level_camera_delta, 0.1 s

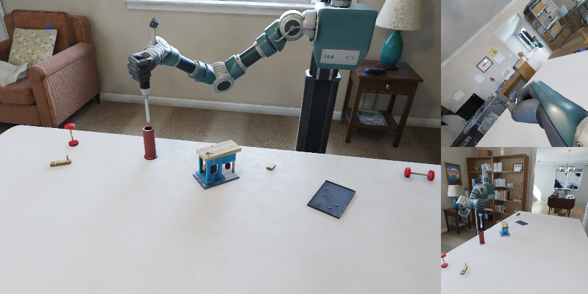R -198 329 978, 53 9 -85, -85 -4 -53, 0, tips 35 65 102, 20 41 65, 5 39 66, -9 33 65, -21 29 64. Base. Camera 662, 1 51 86, 100 -1 0

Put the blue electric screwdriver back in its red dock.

R491510501502502501500t499501499i500505490m500505488r498507483l499511484 B500500500
